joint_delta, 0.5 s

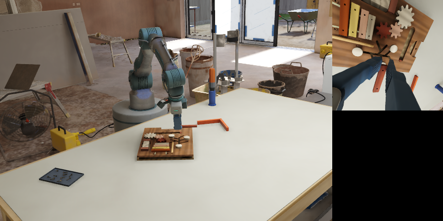R joints 25 42 73 6 82 -72, 580 -222 102, -20 22 -95, -68 67 30, 16. Torso joints 16. Base. Camera 1691 -1251 713, -71 62 -34, 67 74 -5

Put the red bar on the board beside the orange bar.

R588600318471587426496 B500500500
